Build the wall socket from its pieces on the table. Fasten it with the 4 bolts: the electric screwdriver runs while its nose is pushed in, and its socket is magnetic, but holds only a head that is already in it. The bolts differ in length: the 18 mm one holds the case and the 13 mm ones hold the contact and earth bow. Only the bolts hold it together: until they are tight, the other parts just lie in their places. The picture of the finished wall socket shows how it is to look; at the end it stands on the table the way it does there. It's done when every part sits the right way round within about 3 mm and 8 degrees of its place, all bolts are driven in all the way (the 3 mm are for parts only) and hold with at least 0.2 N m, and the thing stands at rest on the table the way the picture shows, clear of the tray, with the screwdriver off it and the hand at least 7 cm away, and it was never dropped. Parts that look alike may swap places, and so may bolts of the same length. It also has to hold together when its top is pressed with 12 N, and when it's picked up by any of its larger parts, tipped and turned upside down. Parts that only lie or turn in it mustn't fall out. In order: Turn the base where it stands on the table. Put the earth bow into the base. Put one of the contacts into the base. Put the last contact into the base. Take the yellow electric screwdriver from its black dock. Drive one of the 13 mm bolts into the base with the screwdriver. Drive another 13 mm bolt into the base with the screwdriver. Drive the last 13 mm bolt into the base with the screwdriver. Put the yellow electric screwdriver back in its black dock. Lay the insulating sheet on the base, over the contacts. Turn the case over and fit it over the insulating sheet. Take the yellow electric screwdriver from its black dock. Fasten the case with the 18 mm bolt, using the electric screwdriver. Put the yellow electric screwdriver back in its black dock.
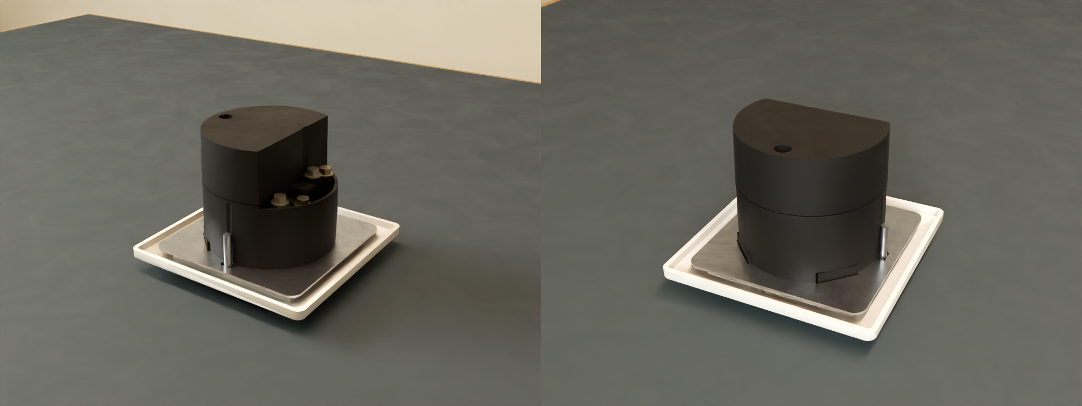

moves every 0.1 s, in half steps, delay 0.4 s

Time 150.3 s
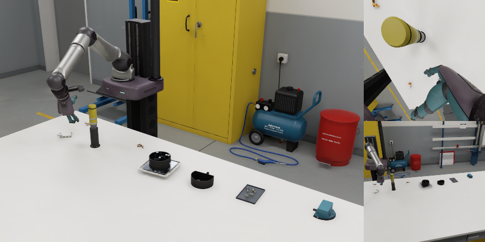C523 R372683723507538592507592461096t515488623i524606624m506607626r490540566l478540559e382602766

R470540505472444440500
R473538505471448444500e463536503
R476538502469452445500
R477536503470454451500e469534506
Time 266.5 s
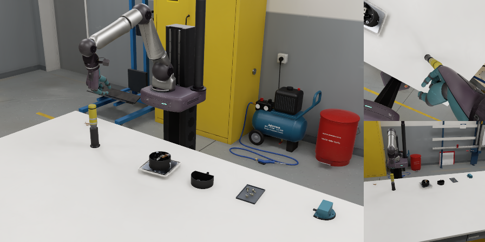C523 R415652709546560566459580456004t515533625i516561625m506544574r490540566l479539559e453571755

R475490537499548513500
R475492537499548513500
R477494536500550514500
R478494537502550513500
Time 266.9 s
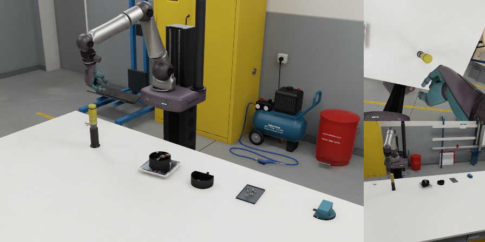C523 R411650714559565547441575470004t515533625i516561625m506544574r490540566l479539559e455569759

R480496536503550511500
R478498537503548511500
R480500536505548513500
R480502536505548513500
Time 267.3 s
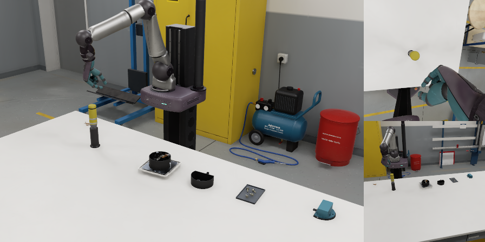C523 R407649719565570530430570488004t515533625i516561625m506544574r490540566l479539559e458567763

R480502536506550511500
R480504536506550511500
R480504536507550510500
R481506534509548511500
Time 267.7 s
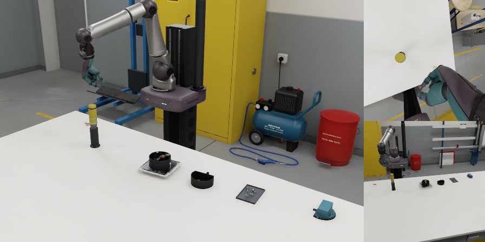C523 R404649724566574513425566510004t515533625i516561625m506544574r490540566l479539559e460566766

R483508536510548510500
R481510534510548510500
R481512534510550507500
R481514534510550507500
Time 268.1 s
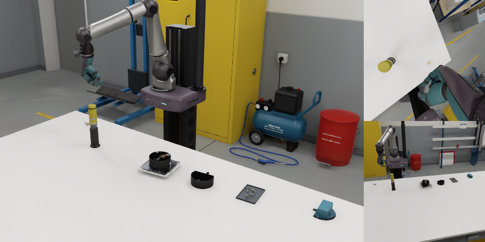C523 R400650729563578497427560533004t515533625i516561625m506544574r490540566l479539559e461565767

R484516534510550507500
R484516534511548505500
R482518533511548505500
R482520533513548504500
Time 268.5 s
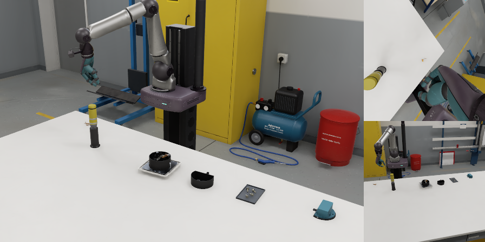C523 R397652733557581485437554555004t515533625i516561625m506544574r490540566l479539559e461565767

R481522532513550504500
R482522533511550503500
R482524533513550501500
R482524533513548501500
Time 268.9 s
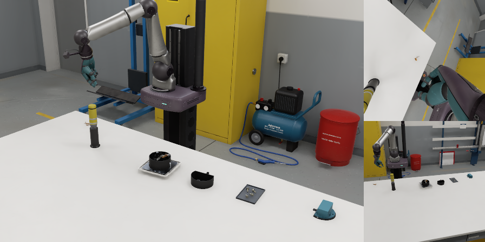C523 R394655738549584476453549574004t515533625i516561625m506544574r490540566l479539559e460566766

R484526532513548501500
R484528532513548498500
R484530532513550498500
R481532532511550497500
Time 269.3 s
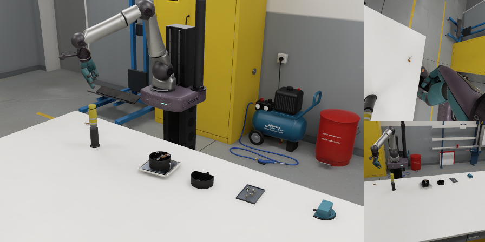C523 R390659743540586469475543587004t515533625i516561625m506544574r490540566l479539559e457567763

R482534530511550497500
R482536530511548497500
R482538530511548494500
R481538532511550494500
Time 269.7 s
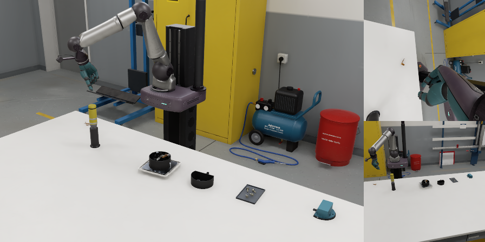C523 R387664747532588466500536593004t515533625i516561625m506544574r490540566l479539559e453570759

R481540532510550493500
R481540532510550493500
R482544530510548493500
R482544530508548491500
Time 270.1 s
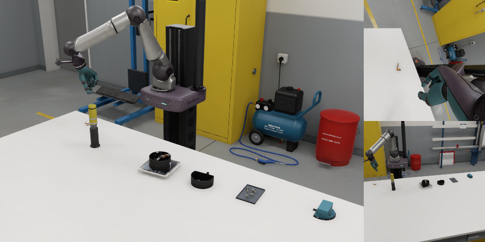C523 R384669751525590464523531592004t515533625i516561625m506544574r490540566l479539559e446574755

R484548529508548491500
R482550530507550490500
R482554530507550490500
R482556530505550489500
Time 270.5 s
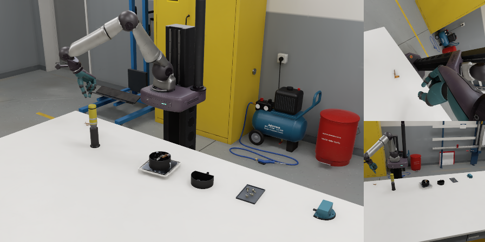C523 R380677757518591463552523582004t515533625i516561625m506544574r490540566l479539559e438579751

R481562529505550489500
R481568529504548490500
R482576527504546490500
R486580523503540491500
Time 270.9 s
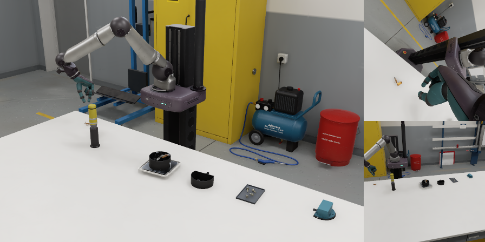C523 R377684761513592463572517568004t515533625i516561625m506544574r490540566l479539559e428586750

R490578516501532493500
R493570510500524494500
R497556506500516497500
R499540501
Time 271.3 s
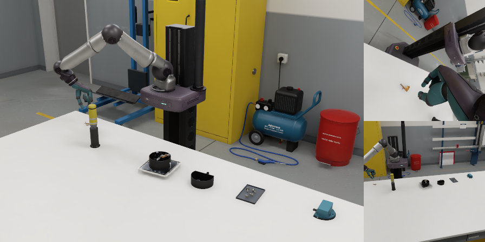C523 R373696766509592463590509543004t515533625i516561625m506544574r490540566l479539559e418595751

R501524499
hold
R503502500
hold
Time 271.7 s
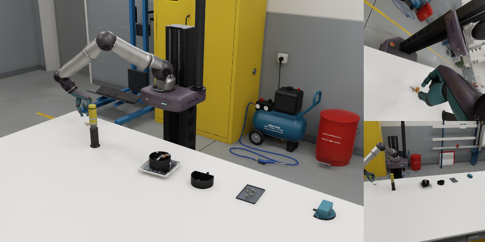C523 R372708767507592462595506531004t515533625i516561625m506544574r490540566l479539559e410604753

hold
hold
hold
hold
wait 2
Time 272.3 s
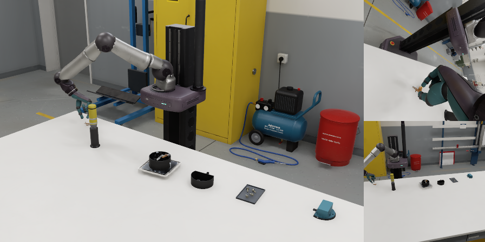C523 R372710767506592462595506530004t515533625i516561625m506544574r490540566l479539559e409606753

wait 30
R503504500
R503510500500498500500
R506520500
R506528500
R504528501501500501500
R503524500
R501514501
hold
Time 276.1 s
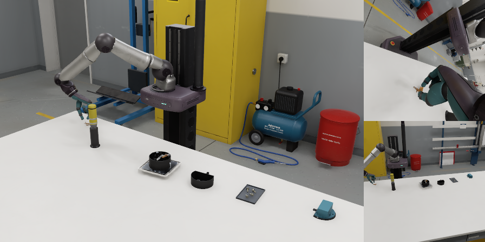C523 R372712767507592462595506531004t515533625i516561625m506544574r490540566l479539559e409606752

hold
hold
hold
hold
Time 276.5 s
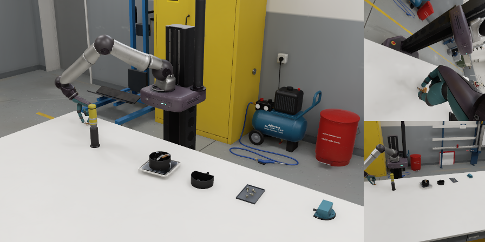C523 R373716767506593463595506531004t515533625i516561625m506544574r490540566l479539559e408609752

hold
R503500500
hold
R503502500
R503506500
R501508501
R501508501
R501498501
hold
Ri500501501
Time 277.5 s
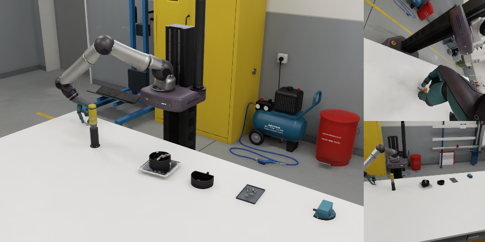C523 R373716767506593463595506531004t515533625i516561625m506544574r490540566l479539559e408609752

hold
Ri499500500
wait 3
R500500500
Rt500506500i501495500
hold
R503502500t500506500i501494500
Rt500506500i501493500
Ri501493500
